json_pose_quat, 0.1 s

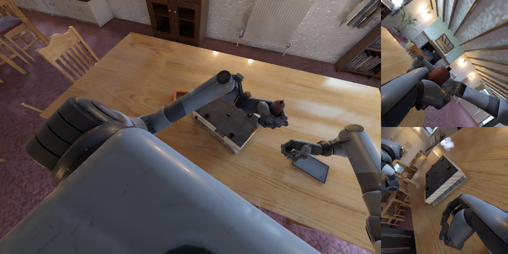R 466 -222 79, -91 32 -26, 41 80 -45, 0, tips 18 38 107, 24 50 109, 6 44 68, -13 42 60. L 389 -79 308, -77 -64 2, -64 77 -1, 0, tips 38 -58 105, 24 -37 71, 6 -36 70, -12 -32 64. Base. Head 35 62. Camera 103 37 650, 38 27 -88, 57 -82 0
{"right": {"position": [0.466, -0.222, 0.079], "rotation": [0.606, -0.317, -0.728, 0.044], "gripper": 0.000, "thumb": [0.018, 0.038, 0.107], "index": [0.024, 0.050, 0.109], "middle": [0.006, 0.044, 0.068], "ring": [-0.013, 0.042, 0.060]}, "left": {"position": [0.389, -0.079, 0.308], "rotation": [0.669, 0.235, -0.659, 0.249], "gripper": 0.000, "thumb": [0.038, -0.058, 0.105], "index": [0.024, -0.037, 0.071], "middle": [0.006, -0.036, 0.070], "ring": [-0.012, -0.032, 0.064]}, "base": [0.000, 0.000, 0.000], "head": [0.611, 1.086]}

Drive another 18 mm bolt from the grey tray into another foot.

{"right": {"position": [0.462, -0.207, 0.082], "rotation": [0.656, -0.386, -0.648, -0.028], "thumb": [0.019, 0.042, 0.106], "index": [0.024, 0.046, 0.107]}, "left": {"position": [0.389, -0.083, 0.312], "rotation": [0.667, 0.235, -0.661, 0.249], "thumb": [0.037, -0.060, 0.104], "index": [0.025, -0.045, 0.056], "middle": [0.007, -0.044, 0.058], "ring": [-0.012, -0.042, 0.055]}, "head": [0.609, 1.086]}
